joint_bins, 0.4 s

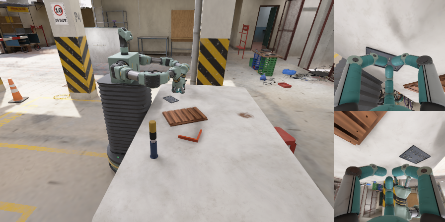R joints 92 38 -94 111 -106 65 100, 496 -44 156, 14 51 -85, -72 64 26, 14, tips 0 -15 133, 13 7 133, -13 7 133. L joints 77 42 -84 95 -116 107 19, 462 190 63, -25 -19 -95, 97 -2 -25, 12, tips 0 14 133, 12 -7 133, -12 -7 132. Torso joints 301. Base. Camera 585 -1430 702, -13 88 -47, 99 14 0

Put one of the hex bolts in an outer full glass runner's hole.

128 128 128 128 128 128 128 25 128 128 128 128 128 128 128 128 128 138 113 104 192 96 116 91 21 128 128 128 128 128 128 128 128 128 128 128 128 128
